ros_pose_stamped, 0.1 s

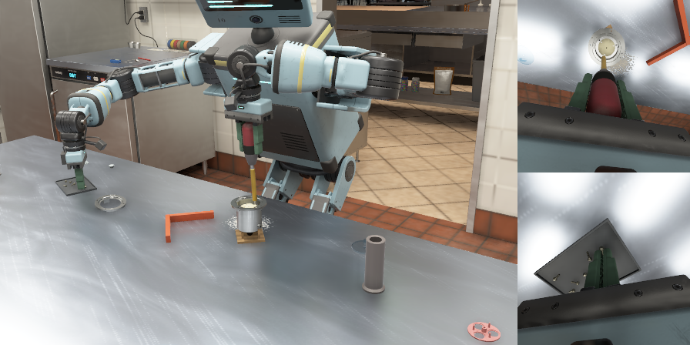R 524 -445 15, 0 0 -100, 67 75 0, 2. L 466 214 235, -5 1 -100, 0 -100 -1, 36. Base. Camera 1447 1013 630, -74 -58 -34, -61 79 -3
right_pose: {position: {x: 0.5240, y: -0.4446, z: 0.0150}, orientation: {x: -0.357, y: -0.934, z: 0.001, w: 0.001}}
right_gripper: {position: 0.0018}
left_pose: {position: {x: 0.4656, y: 0.2141, z: 0.2354}, orientation: {x: -1.000, y: -0.002, z: 0.025, w: 0.003}}
left_gripper: {position: 0.0356}
base: {forward: 0.0000, left: 0.0000, turn_left: 0.000}

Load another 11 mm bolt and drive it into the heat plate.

right_pose: {position: {x: 0.5238, y: -0.4453, z: 0.0140}, orientation: {x: -0.357, y: -0.934, z: 0.001, w: 0.002}}
right_gripper: {position: 0.0004}
left_pose: {position: {x: 0.4639, y: 0.2127, z: 0.2339}, orientation: {x: -1.000, y: -0.002, z: 0.030, w: 0.000}}
left_gripper: {position: 0.0256}
base: {forward: -0.0001, left: 0.0001, turn_left: 0.000}
